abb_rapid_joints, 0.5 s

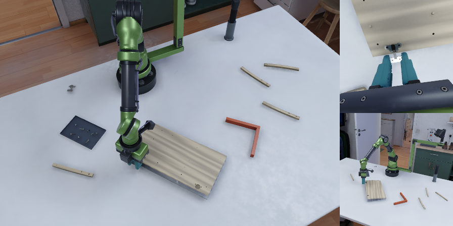R joints 15 31 -10 106 -6 49 14, 386 -167 43, 1 -2 -100, 82 57 0, 22. Camera 854 -260 967, -53 26 -81, 45 90 0
MoveAbsJ [14.6,31.3,-10.4,105.7,-6.4,49.3,14.1], vmax, fine, tool0;
g_MoveTo 21.9;

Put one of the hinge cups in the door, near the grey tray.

MoveAbsJ [15.0,31.3,-10.1,105.7,-6.0,49.4,13.6], vmax, fine, tool0;
g_MoveTo 36.9;
